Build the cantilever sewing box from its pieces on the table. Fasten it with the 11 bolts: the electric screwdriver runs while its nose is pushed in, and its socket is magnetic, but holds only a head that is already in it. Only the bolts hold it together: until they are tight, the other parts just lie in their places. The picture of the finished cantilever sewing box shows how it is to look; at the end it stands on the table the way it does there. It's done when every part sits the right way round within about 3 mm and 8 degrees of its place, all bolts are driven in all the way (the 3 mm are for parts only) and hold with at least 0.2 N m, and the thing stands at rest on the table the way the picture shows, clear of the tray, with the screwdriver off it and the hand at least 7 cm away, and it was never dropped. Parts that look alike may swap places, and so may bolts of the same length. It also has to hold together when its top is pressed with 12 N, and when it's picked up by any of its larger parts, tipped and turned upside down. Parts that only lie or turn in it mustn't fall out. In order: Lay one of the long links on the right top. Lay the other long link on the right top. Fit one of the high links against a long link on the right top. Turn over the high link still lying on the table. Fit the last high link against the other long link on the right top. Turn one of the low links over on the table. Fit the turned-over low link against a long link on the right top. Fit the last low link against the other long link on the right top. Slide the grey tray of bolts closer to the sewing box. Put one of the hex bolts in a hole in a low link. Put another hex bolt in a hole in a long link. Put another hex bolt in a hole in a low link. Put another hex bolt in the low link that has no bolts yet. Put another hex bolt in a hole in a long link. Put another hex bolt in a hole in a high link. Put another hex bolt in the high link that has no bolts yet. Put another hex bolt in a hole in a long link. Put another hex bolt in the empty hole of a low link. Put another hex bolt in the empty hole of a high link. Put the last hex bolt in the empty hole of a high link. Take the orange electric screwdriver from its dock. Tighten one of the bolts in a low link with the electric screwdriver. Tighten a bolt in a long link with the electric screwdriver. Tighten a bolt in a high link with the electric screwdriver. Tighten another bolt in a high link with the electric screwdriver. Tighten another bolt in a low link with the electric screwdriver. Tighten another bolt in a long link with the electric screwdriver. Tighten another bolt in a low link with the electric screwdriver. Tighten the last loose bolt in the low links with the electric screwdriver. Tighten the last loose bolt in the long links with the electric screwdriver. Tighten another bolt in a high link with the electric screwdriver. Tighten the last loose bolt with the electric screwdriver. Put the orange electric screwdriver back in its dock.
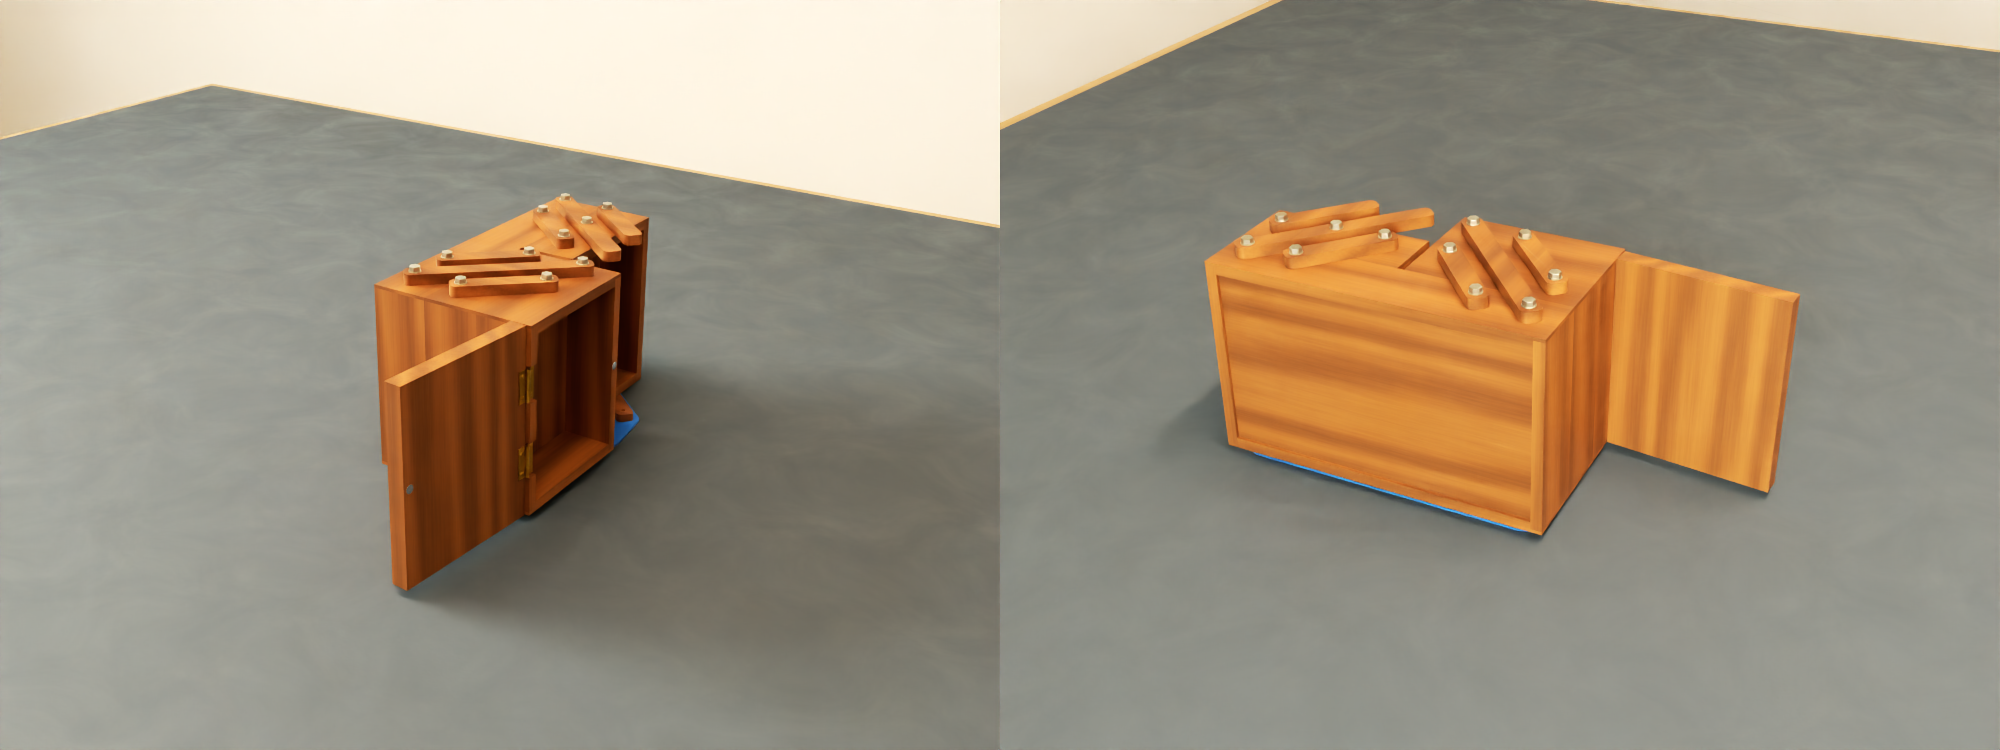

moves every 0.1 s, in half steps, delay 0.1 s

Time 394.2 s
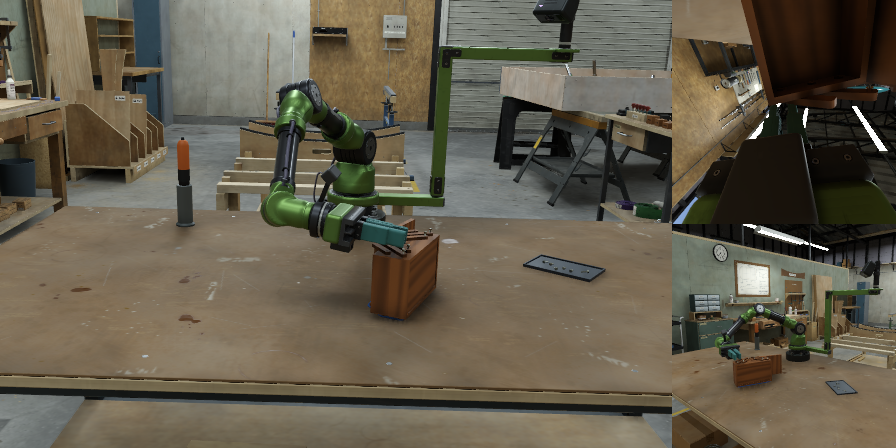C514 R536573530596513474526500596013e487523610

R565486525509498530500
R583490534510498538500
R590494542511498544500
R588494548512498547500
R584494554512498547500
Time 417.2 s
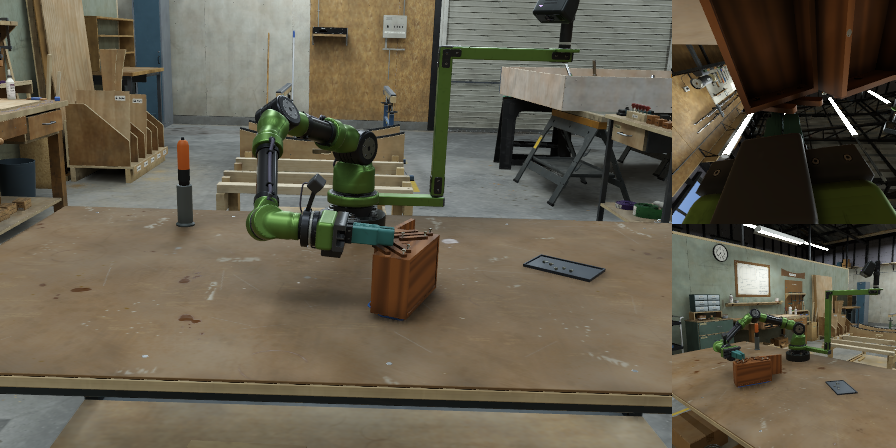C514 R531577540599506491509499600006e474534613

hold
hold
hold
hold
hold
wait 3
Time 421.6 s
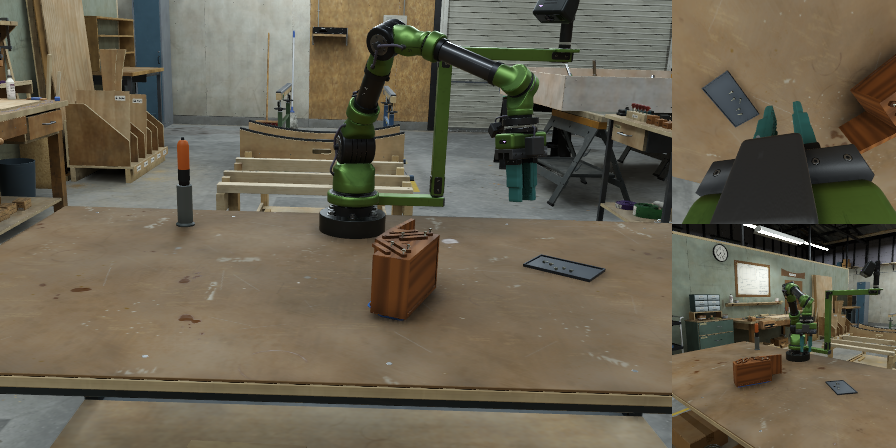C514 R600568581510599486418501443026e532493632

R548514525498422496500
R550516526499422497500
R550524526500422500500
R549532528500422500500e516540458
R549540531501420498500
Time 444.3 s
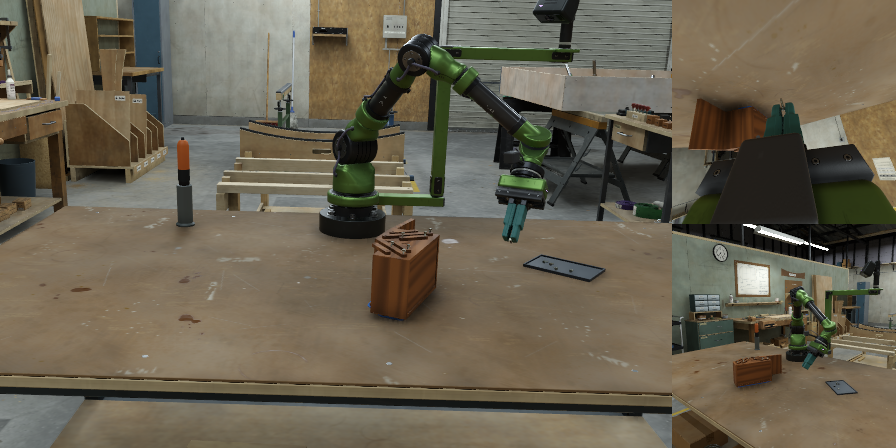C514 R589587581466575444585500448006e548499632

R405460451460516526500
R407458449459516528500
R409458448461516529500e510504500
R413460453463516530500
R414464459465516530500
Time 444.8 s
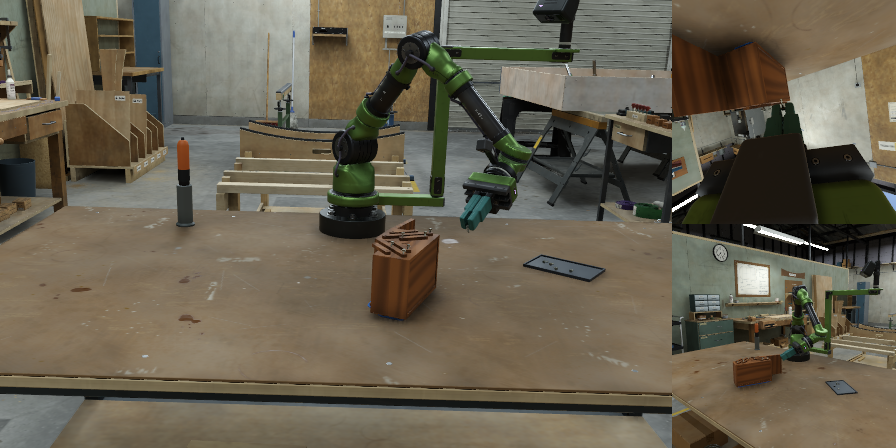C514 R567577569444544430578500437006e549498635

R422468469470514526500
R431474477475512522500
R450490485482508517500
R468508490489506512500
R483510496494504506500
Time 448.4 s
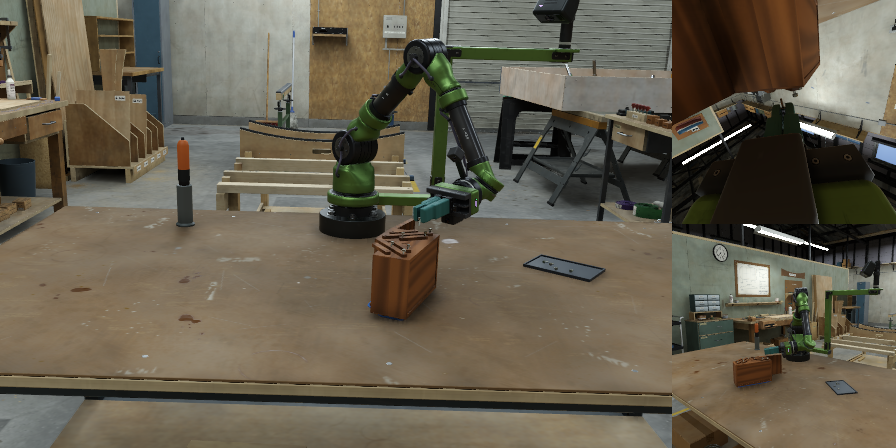C514 R544573566429512430570500429006e553501633

R492508509
R497506505
R499506502
R500504500
hold
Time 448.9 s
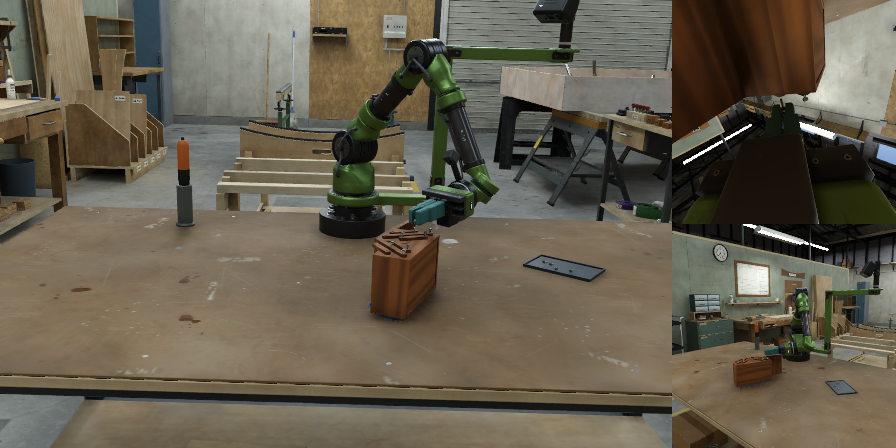C514 R543575567429512430570500429006e553501633

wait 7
R500502500
hold
hold
R500502500
hold
R500502500
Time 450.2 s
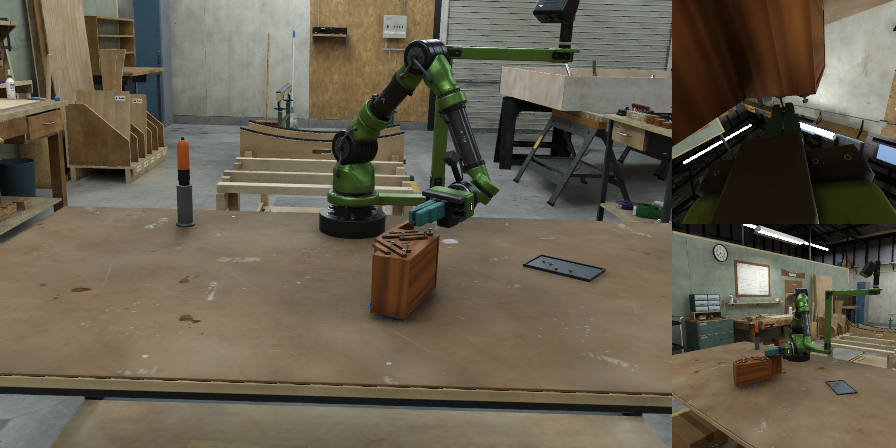C514 R543575567429512430570500429006e553502632

R500502500
hold
R500502500
R500502500
R500502500
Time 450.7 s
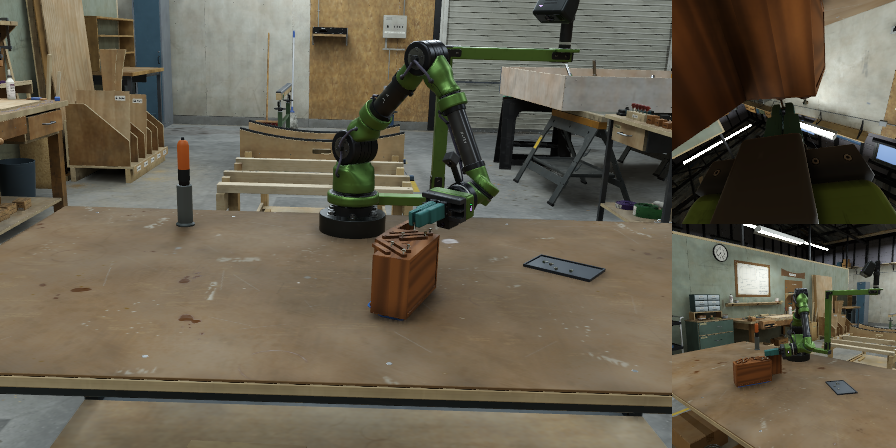C514 R543576567429512430570500429006e553502632

R500502500
R500504500
hold
R500502500
hold
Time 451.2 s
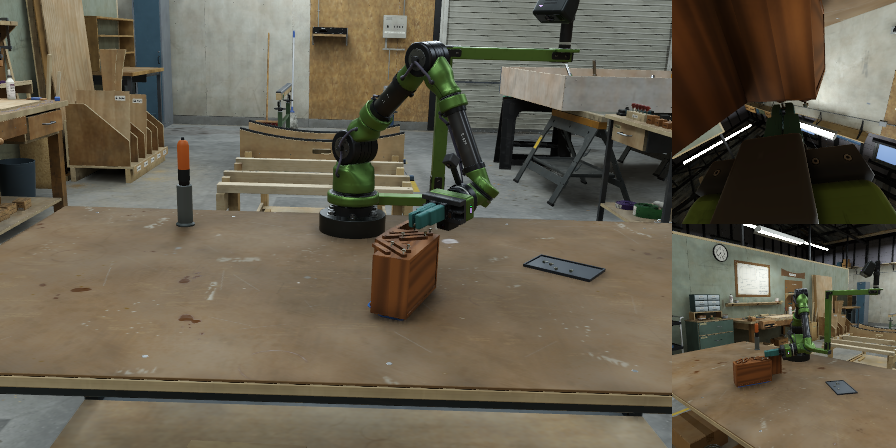C514 R543577567429512430570500429006e554502632

R500502500
hold
R500502500
hold
hold
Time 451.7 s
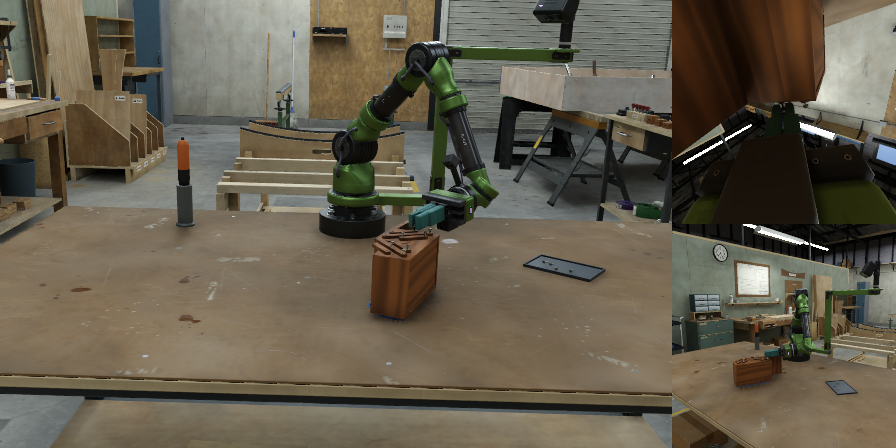C514 R543577567429512430570500429006e554503632

hold
hold
hold
hold
hold
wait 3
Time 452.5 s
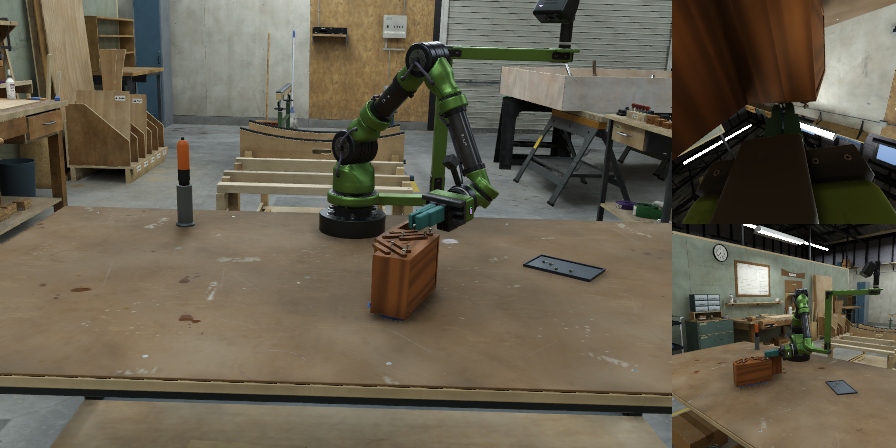C514 R543577567429512430570500429006e554503632

hold
hold
hold
hold
hold
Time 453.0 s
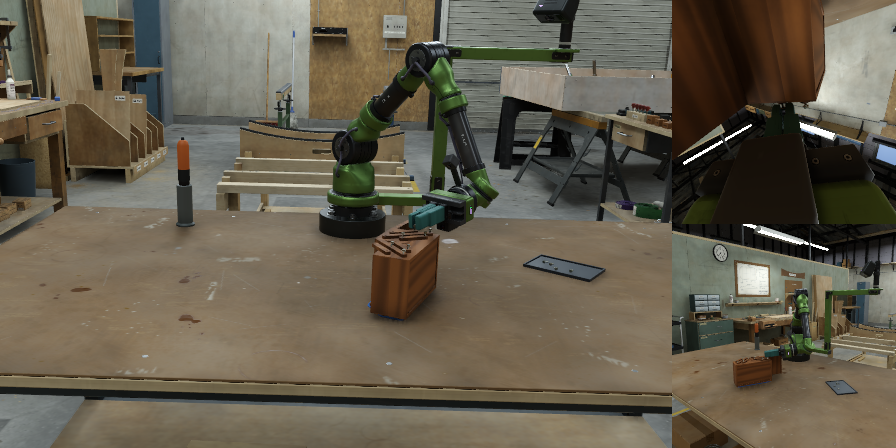C514 R543577567429512430570500429006e554503632

hold
hold
hold
hold
hold
hold
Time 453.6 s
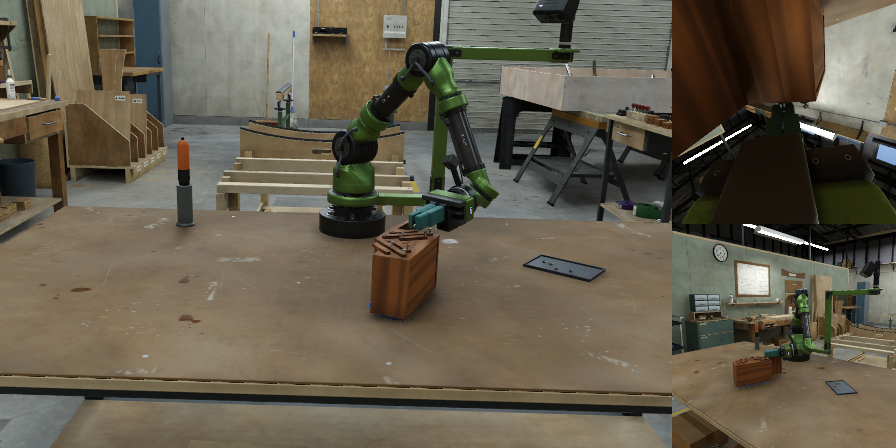C514 R543577567429512430570500429006e554503632

hold
hold
hold
hold
hold
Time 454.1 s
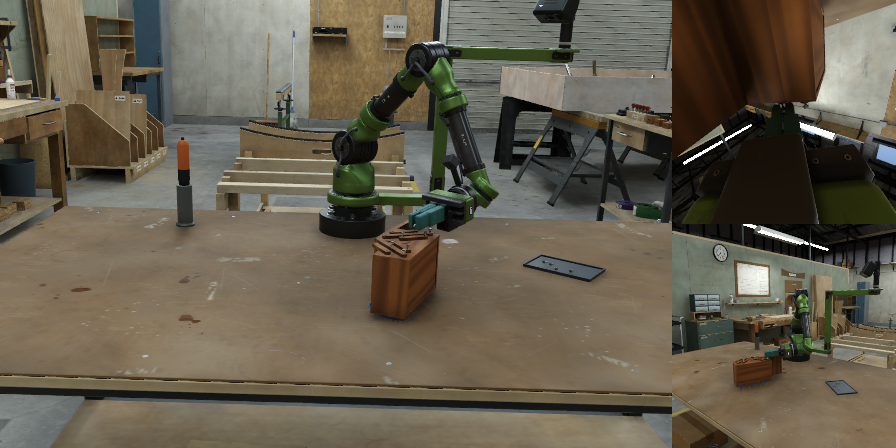C514 R543577567429512430570500429006e554503632

hold
hold
hold
hold
hold
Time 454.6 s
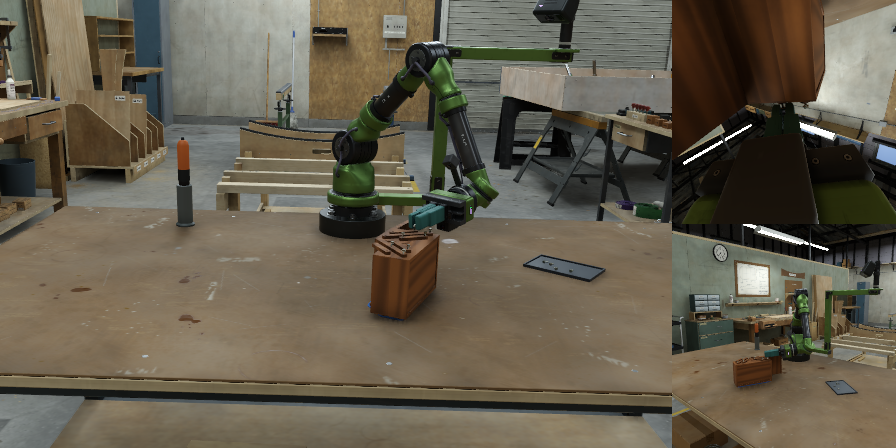C514 R543577567429512430570500429006e554503632

hold
hold
hold
hold
hold
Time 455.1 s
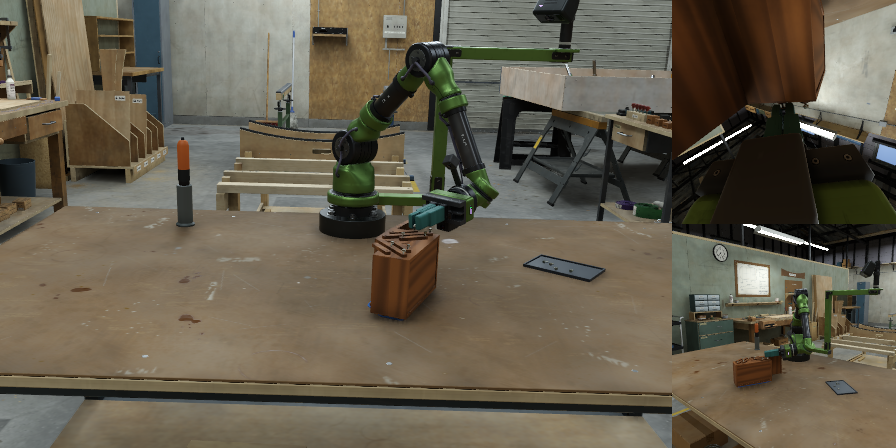C514 R543577567429512430570500429006e554503632

hold
hold
hold
hold
Re494502494
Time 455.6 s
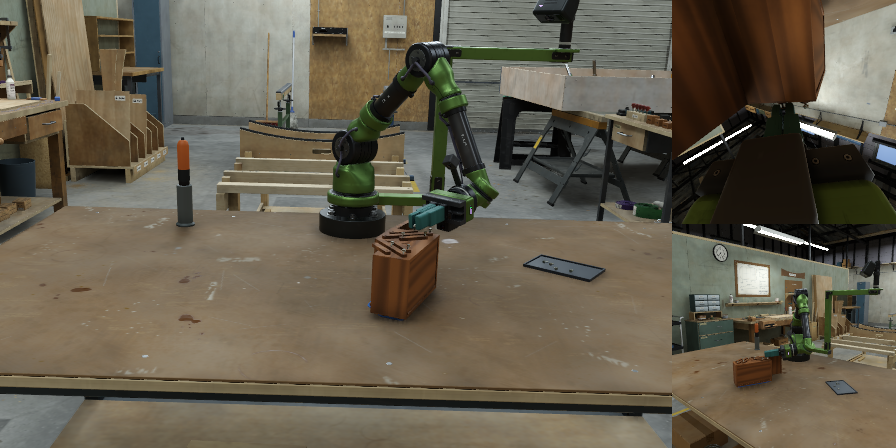C514 R543577567429512430570500429006e554503632

R500502500500500500514
R500502500500500500507
hold
hold
hold
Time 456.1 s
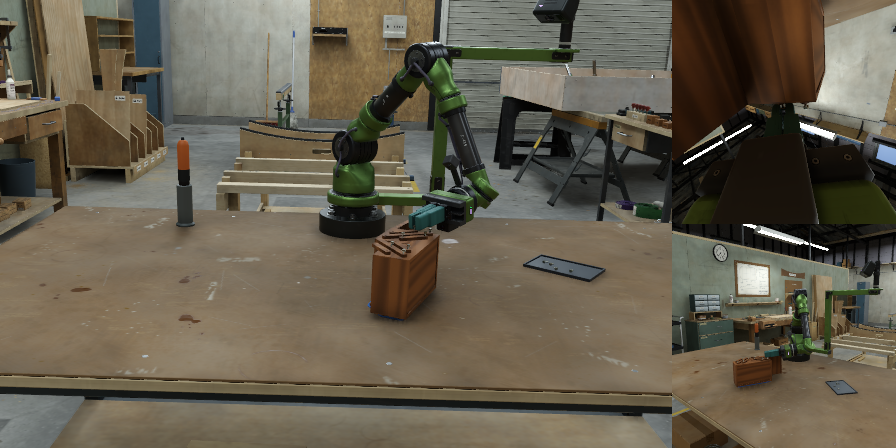C514 R543577567429512430570500429010e553503631

hold
R500496500
R500486500
R504478501501500498500
R515474503503500495500
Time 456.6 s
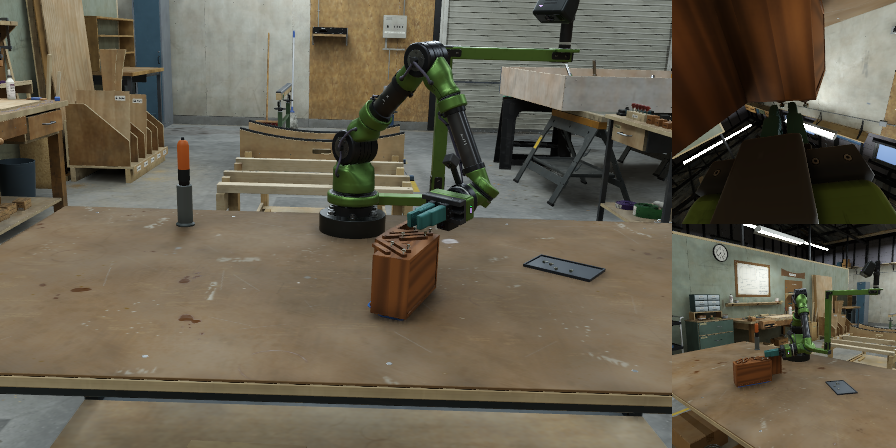C514 R543576567429512430570500429013e553502631

R534484504509498490513
R560506507518498483500
R580526513526498476500
R595536523530496470500
R601540529534496467500
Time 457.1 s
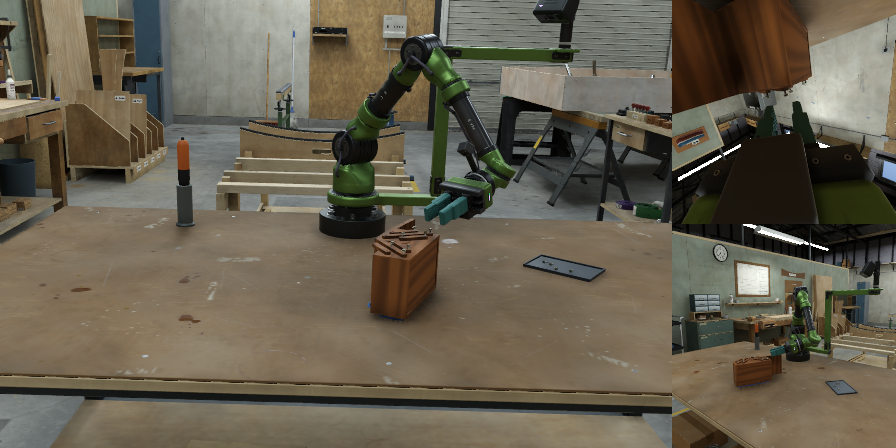C514 R555575569432530432571500429026e551499634

R603542533534496467500
R605542534534494467500e503516481
R607540531533494469500
R608540530532496471500
R609538528532496471500
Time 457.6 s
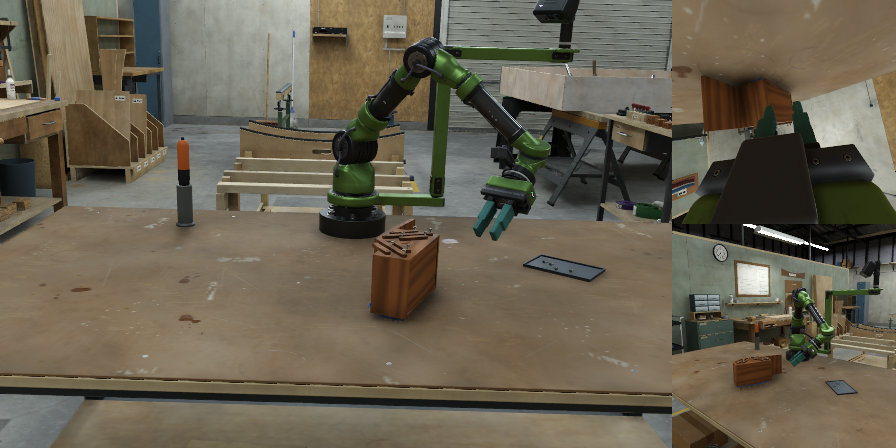C514 R583586577449566445574500432026e553503631

R609536528531496472500
R607536527530496474500
R607536531530496474500e530554474
R602534538528498476500
R592532543525498478500
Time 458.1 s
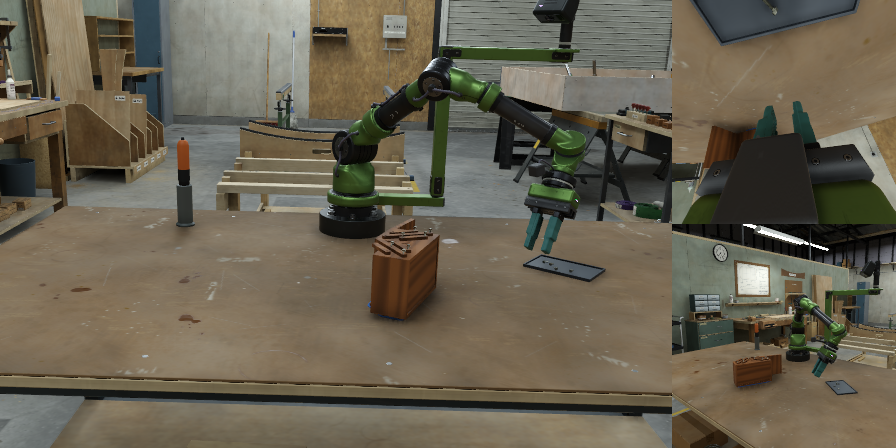C514 R612596585470589466576501435026e560514625

R579530541522496481500
R559530530517498485500
R539530521512498489500
R520524509
R508512503502500497500
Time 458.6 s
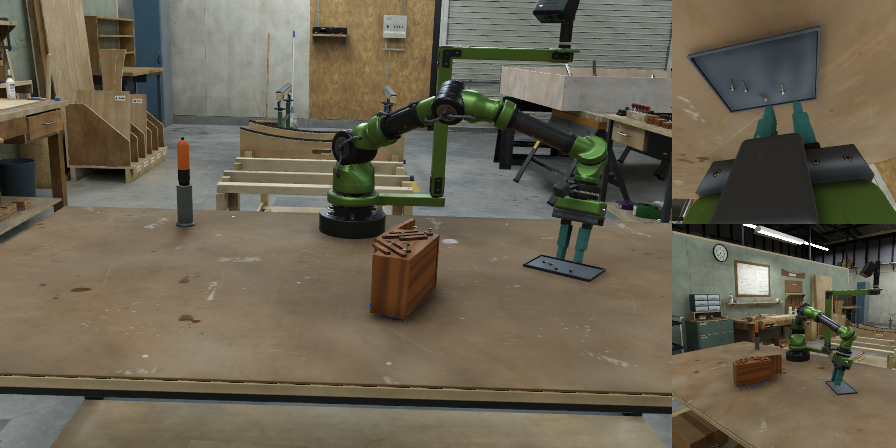C514 R630604594485597483577501436026e567525623

hold
hold
hold
R500500500
hold
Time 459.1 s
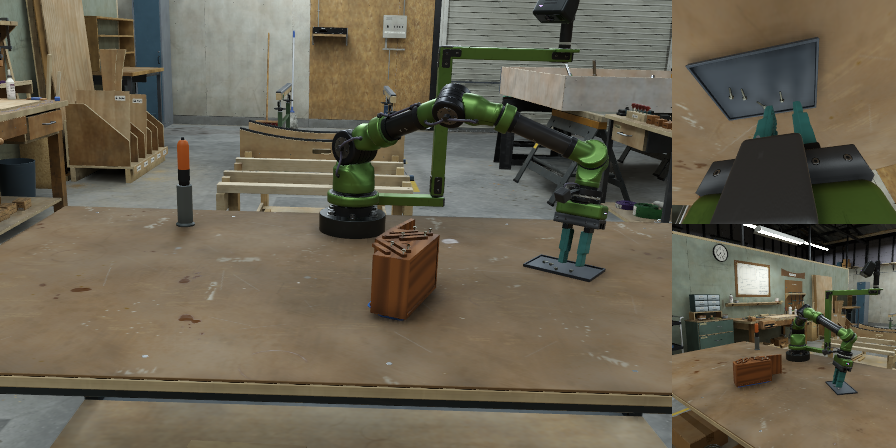C514 R631605595486598484577501436026e568526622

hold
hold
hold
hold
hold
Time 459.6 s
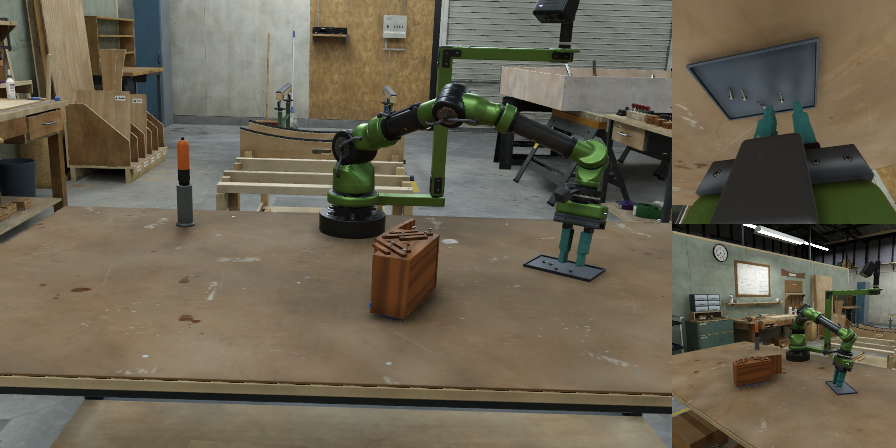C514 R631605595486598484577501436026e568526622

hold
hold
hold
hold
hold
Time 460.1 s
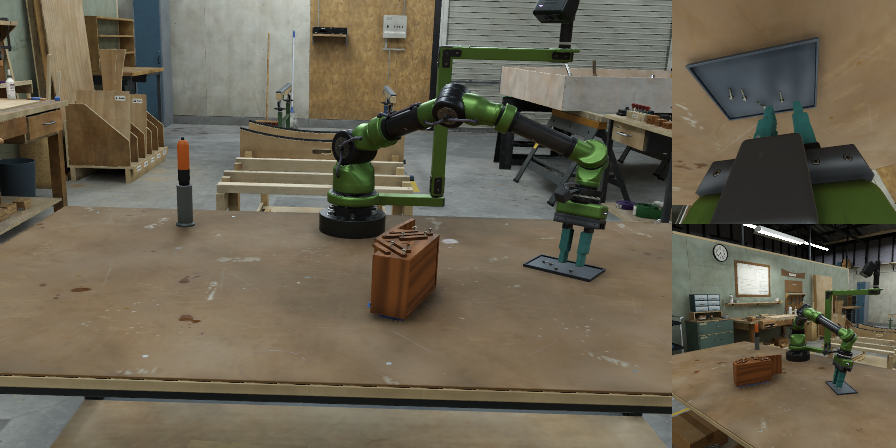C514 R631605595486598484577501436026e568526622

hold
hold
hold
hold
hold
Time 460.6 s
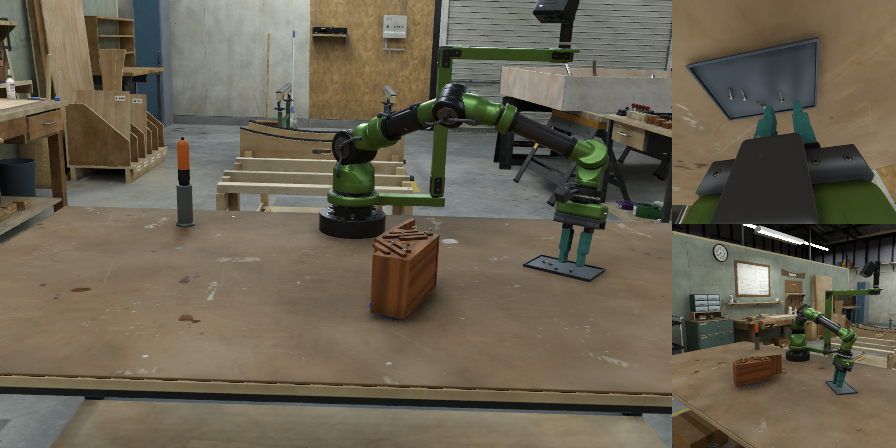C514 R631605595486598484577501436026e568526622

hold
hold
hold
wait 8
R500502500500500500485
R500506500500502500500
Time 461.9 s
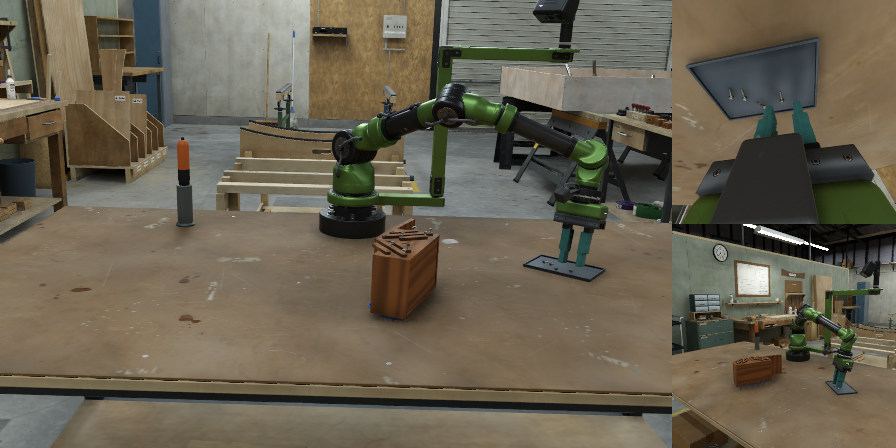C514 R631605595486598484577501436026e568526622

R498510499
R498510499
R499508502
R499508502
R500508500
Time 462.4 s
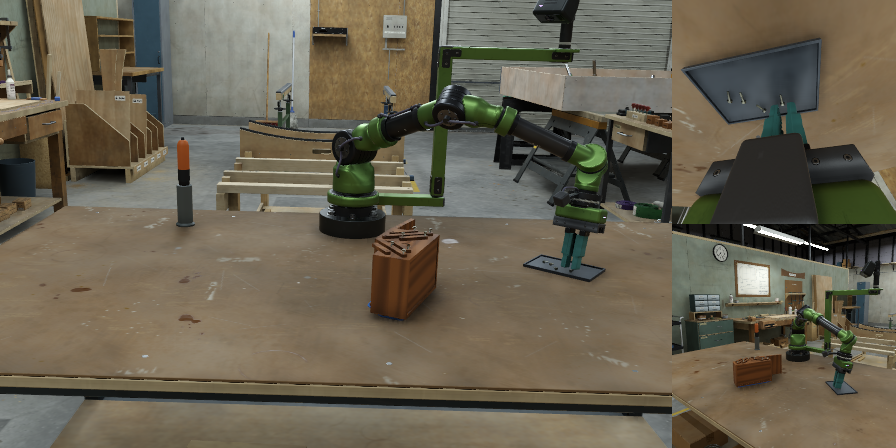C514 R631608595486598484577501436011e568527622

R498508499
R500508500
R500510500
R500508500
hold
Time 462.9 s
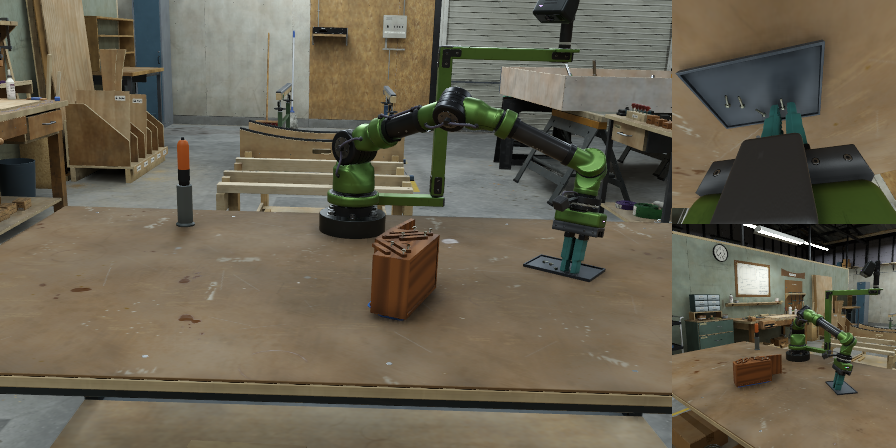C514 R631610595486598484577501436011e568528622

hold
R500504500500500500489
hold
hold
hold
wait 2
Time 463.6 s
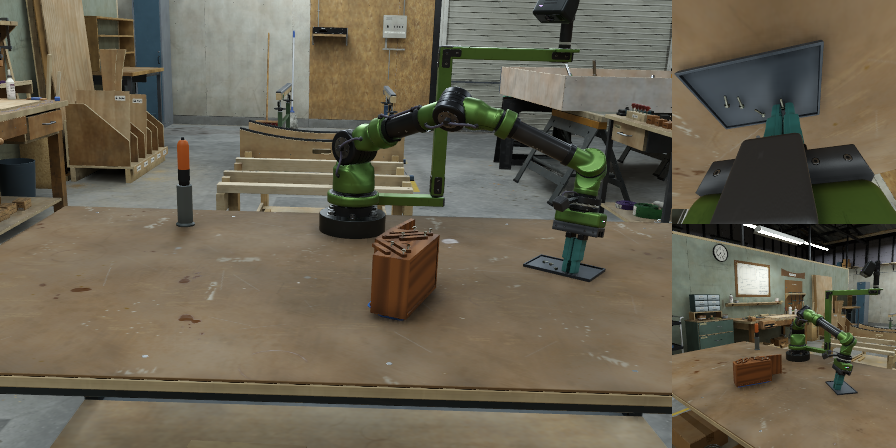C514 R631610594486598484577500436006e568528622

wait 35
R499498502
R499492502
R498476499499502502500
R495462497500506500500
R484448492500518500500
R473438487500532500500e478472497
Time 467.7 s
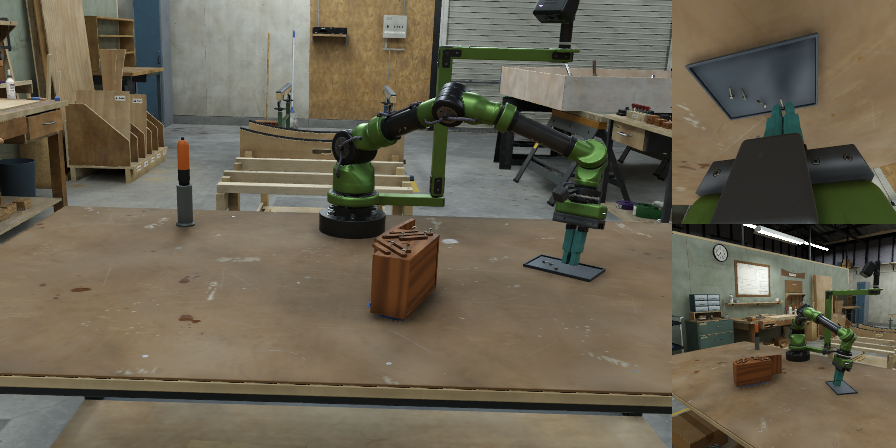C514 R630604594486598485574501433006e567526623

R464426478500544500500
R457418474500552500500
R450416471502558501500
R444418472502564501500
R437426472500570500500
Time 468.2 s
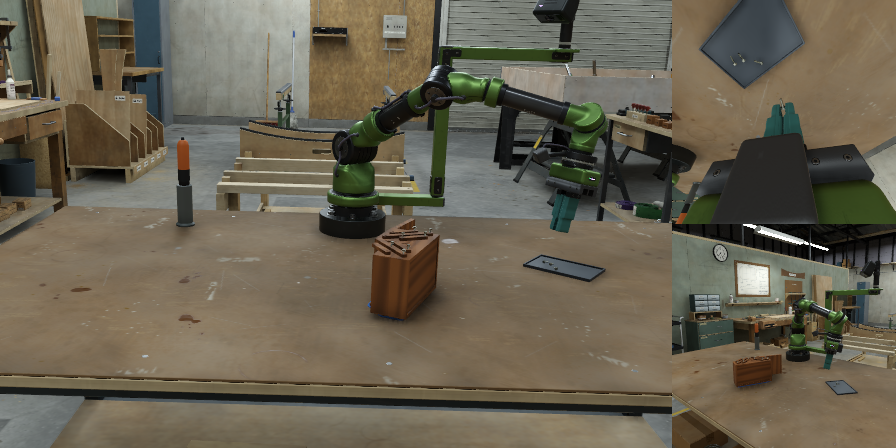C514 R619583588480598493537501407006e561517623

R433434474499572502500
R429450476501574503500
R430464479502576501500
R430476482502576504500
R429482483503576507500e460488488
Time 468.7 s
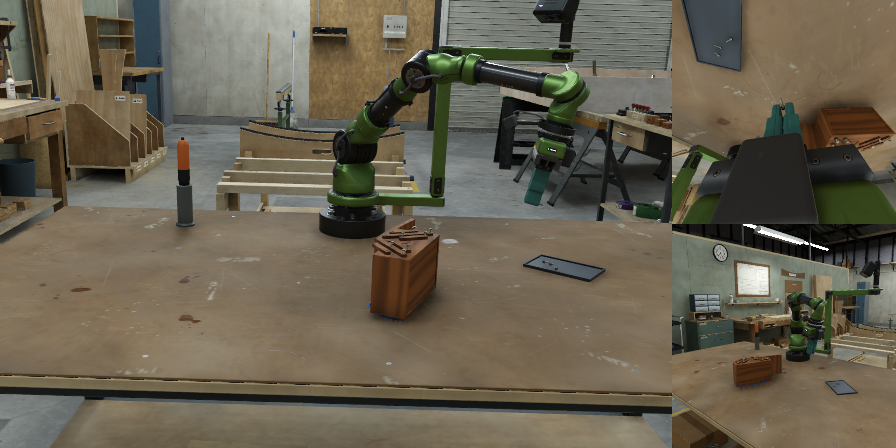C514 R600569581480597509463501407006e549508622

R432488486506574509500
R434492487511574512500
R437496486514572515500
R437500486519572515500
R441502487523570513500
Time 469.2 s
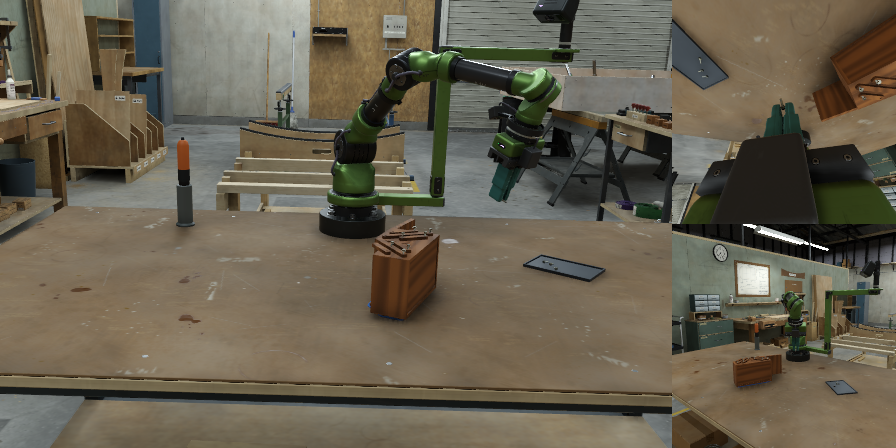C514 R584566578482594529416500446006e542508619

R444502486527570511500
R446502487530570506500
R447502486532568502500
R448502484533566498500
R449500482533566494500
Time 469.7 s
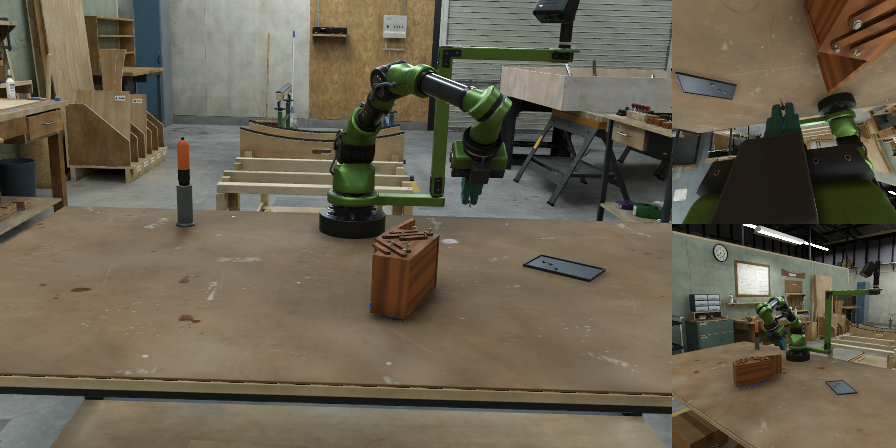C514 R570567574505581559400500508006e534514611

R451502484533568491500
R451502484532568488500
R452502482530566481500
R453504480527566477500e427486511
R454504483524568475500
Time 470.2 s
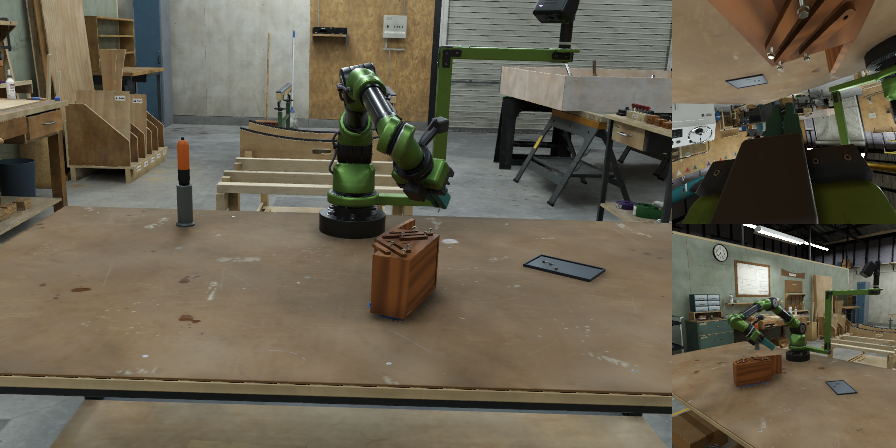C514 R556567569553558562424500565006e516515608

R454504486521568473500
R454504486516568470500
R451502486512568467500
R451502491510566468500
R453502495505564467500
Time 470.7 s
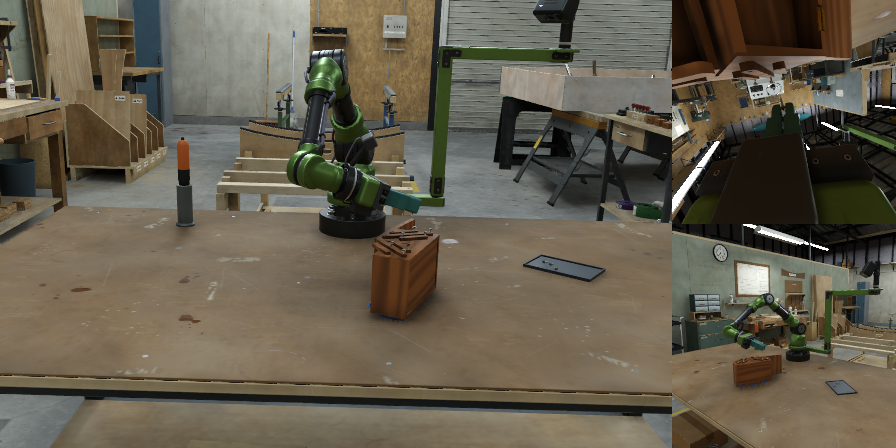C514 R543568565593529521478500597006e501508615

R457504495503558471500
R463504494500548476500
R473510497498536482500
R484518499498524489500
R491516499499512494500
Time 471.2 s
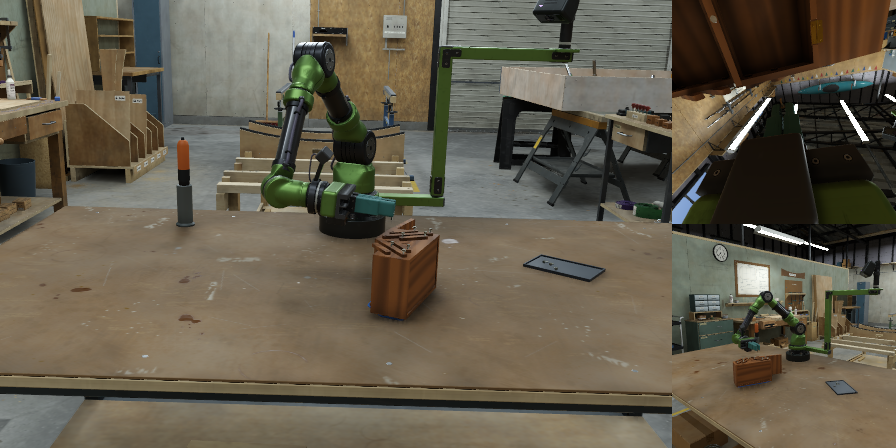C514 R533571564597507476524499597006e492505622

hold
hold
R502500501
hold
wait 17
R498500496
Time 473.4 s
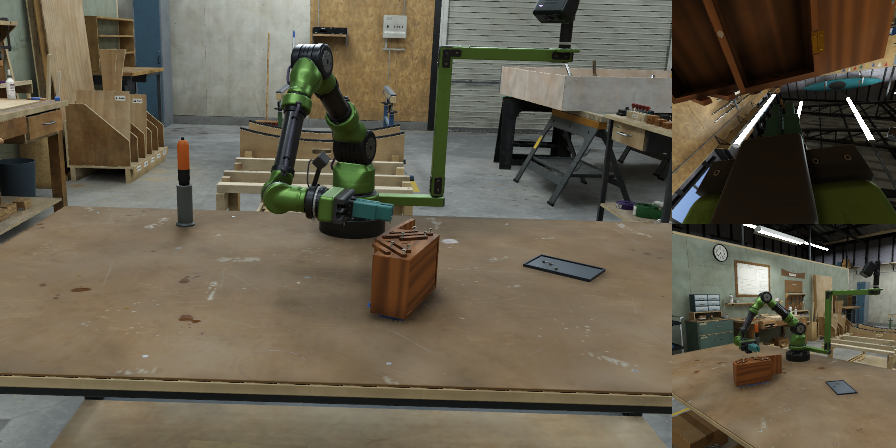C514 R532572564597506475525499597006e492505621

R496502488
R495504479
R492504476
R492504476
R495508479
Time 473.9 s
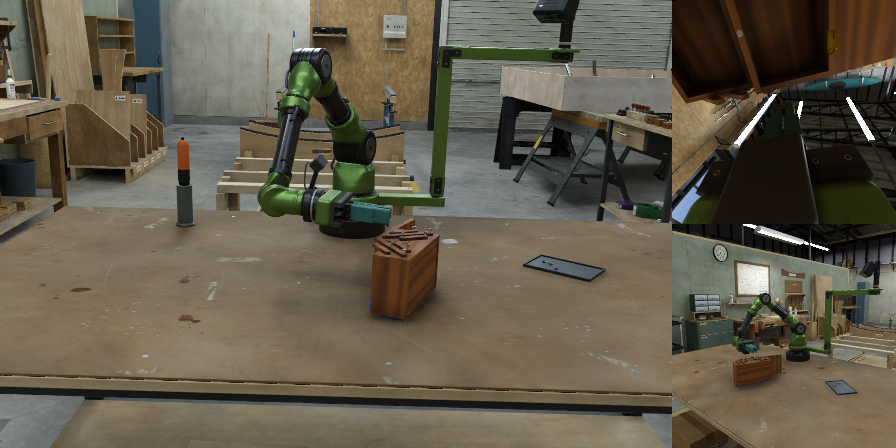C514 R531573559597506475525499597006e491508619

R497510486
R498508492
R499504497
R500504500
hold
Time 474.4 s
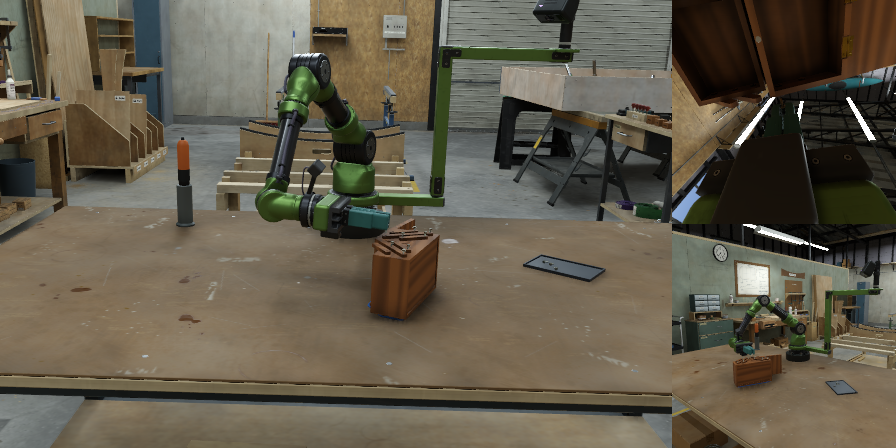C514 R530575557597506475525499597006e491510617

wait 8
R500502500
hold
R500502500
R500502500
R500504500
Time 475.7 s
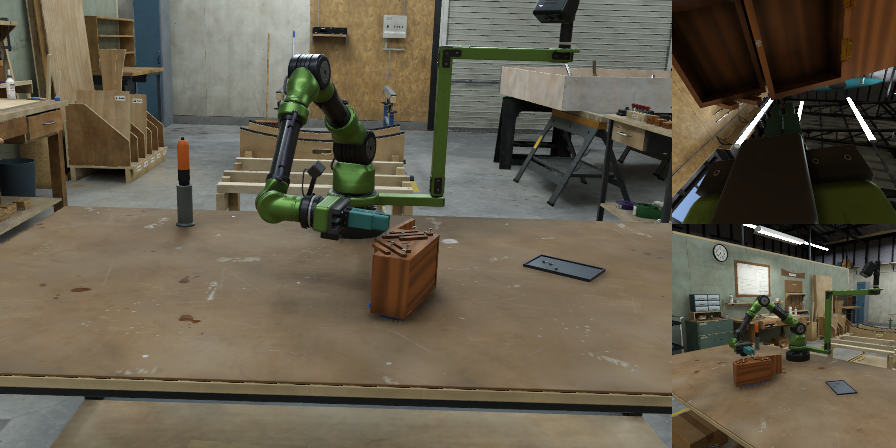C514 R530575557597506475525499597006e490511617

hold
hold
R500502500
hold
R500502500
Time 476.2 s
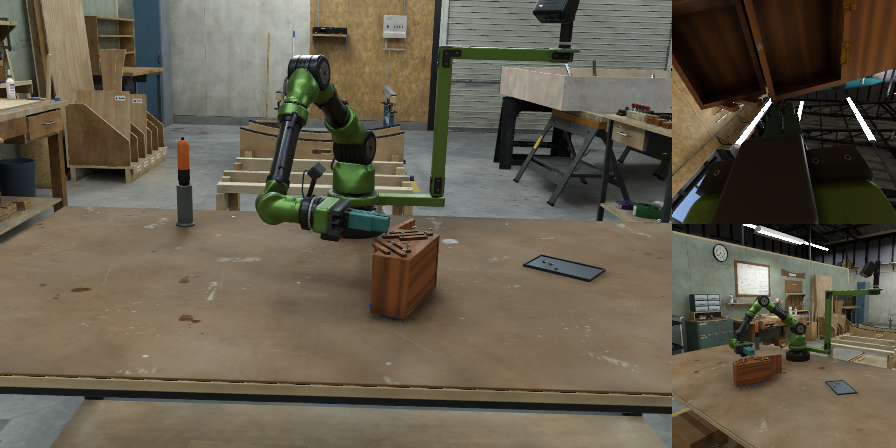C514 R530576557597506475525499597006e490511617

R500504500
hold
R500498500
hold
hold
